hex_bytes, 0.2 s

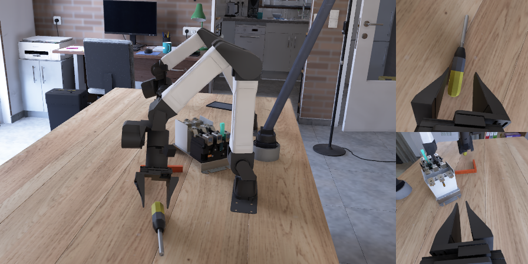R -102 411 1474, 9 43 -90, -99 -9 -14, 17. L -87 492 876, 0 83 -56, -99 -10 -14, 55. Camera 1302, 1 33 94, 100 -3 0

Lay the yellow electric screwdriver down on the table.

8047FF7FF800800800C538207DC7D18118017FC43E
